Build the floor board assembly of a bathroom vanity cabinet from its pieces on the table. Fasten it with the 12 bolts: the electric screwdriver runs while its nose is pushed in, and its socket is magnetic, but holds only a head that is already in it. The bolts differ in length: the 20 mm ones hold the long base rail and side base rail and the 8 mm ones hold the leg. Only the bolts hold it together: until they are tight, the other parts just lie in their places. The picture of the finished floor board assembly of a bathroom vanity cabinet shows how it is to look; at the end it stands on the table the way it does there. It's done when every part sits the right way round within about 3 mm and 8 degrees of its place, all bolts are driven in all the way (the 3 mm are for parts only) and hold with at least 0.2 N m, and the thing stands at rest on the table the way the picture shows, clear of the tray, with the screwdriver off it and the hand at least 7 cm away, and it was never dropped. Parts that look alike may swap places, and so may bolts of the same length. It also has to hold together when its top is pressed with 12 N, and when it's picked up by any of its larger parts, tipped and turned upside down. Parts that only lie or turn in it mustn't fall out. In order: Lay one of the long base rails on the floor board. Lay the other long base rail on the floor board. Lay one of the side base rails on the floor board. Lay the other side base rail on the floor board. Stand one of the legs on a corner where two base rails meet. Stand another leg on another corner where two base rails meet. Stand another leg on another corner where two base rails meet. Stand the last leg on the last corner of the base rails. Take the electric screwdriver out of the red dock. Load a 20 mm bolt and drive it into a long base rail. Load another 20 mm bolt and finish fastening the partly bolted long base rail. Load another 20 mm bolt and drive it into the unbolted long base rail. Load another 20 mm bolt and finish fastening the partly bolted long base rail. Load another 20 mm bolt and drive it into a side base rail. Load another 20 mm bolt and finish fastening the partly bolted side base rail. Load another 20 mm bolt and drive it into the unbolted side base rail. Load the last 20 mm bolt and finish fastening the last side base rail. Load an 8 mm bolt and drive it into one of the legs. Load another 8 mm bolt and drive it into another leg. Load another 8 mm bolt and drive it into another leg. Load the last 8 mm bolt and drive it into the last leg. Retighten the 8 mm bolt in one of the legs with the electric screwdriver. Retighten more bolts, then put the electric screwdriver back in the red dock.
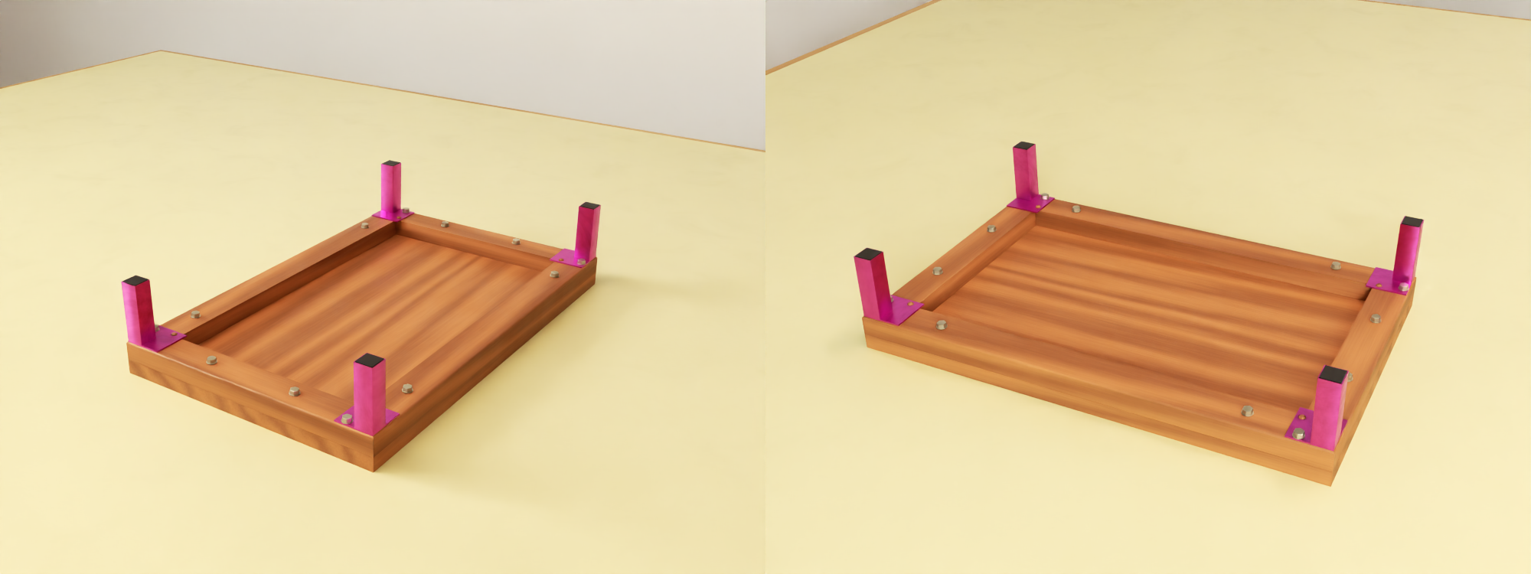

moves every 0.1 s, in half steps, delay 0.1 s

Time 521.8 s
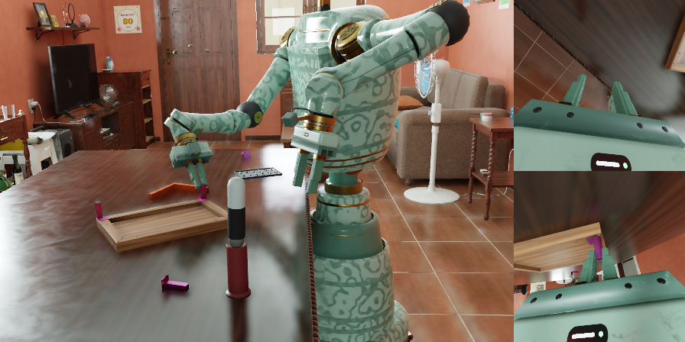C514 R455605612534573441587499549012e490566696 L522582527475596489457499590050e598497541

hold
hold
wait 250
R500496503
R500494503
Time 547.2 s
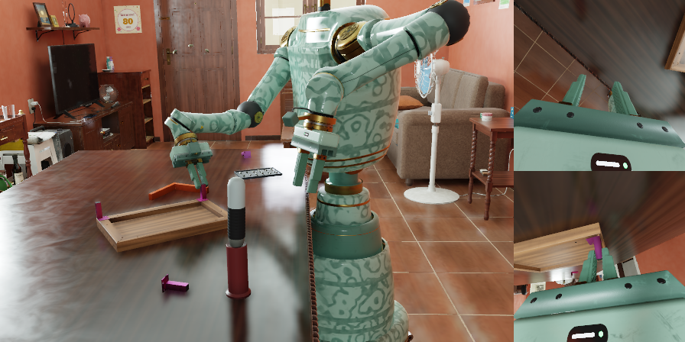C514 R456605612534573441587499549012e490566696 L522582527475596489457499590050e598497541

R500494503
R500496503500502500500
R500498503
hold
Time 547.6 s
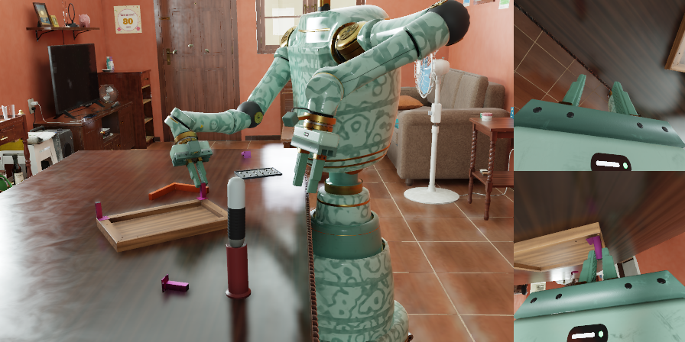C514 R455604613534573441587499549012e490567696 L522582527475596489457499590050e598497541

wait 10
R501500501
R501502501
R501506501
R501506501
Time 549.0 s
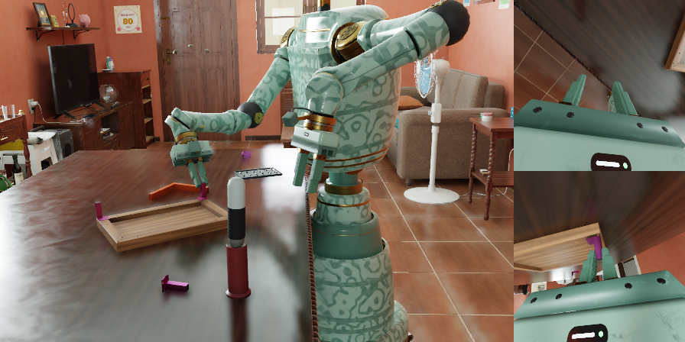C514 R456605613533573441588499548012e490567697 L522582527475596489457499590050e598497541

R501506501
R501506501
R501508501500500500500
R500510500
